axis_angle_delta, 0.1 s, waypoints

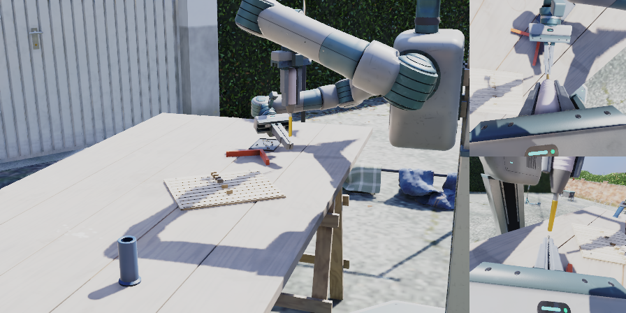R 480 -169 68, -62 72 -31, 76 65 0, 2. L 472 -161 218, 0 0 -100, -62 -79 0, 35. Base. Camera -41 1696 618, 34 -89 -29, -94 -35 -2

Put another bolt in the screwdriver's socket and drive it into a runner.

right position: 0.3 -0.1 0.0; gripper: 0.0
left position: 0.0 0.0 -1.6; rotation: 0.95 -0.32 -0.05 0.4; gripper: 0.0
base: 0.0 0.0 0.0
